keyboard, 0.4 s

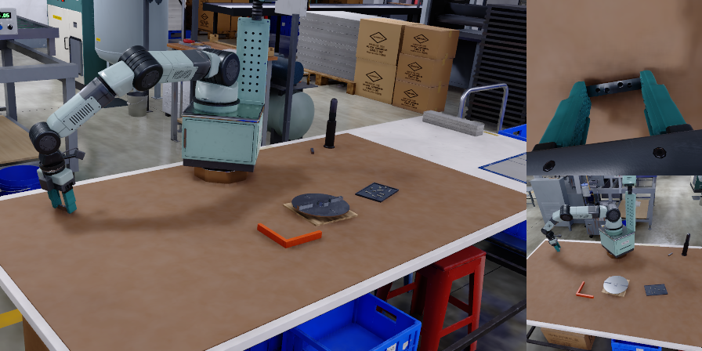R -536 720 1595, 12 97 20, 86 0 -51, 52. Camera 739, 2 35 94, 100 -7 0

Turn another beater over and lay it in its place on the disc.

> d2 r4 w5 k13 j8 x10
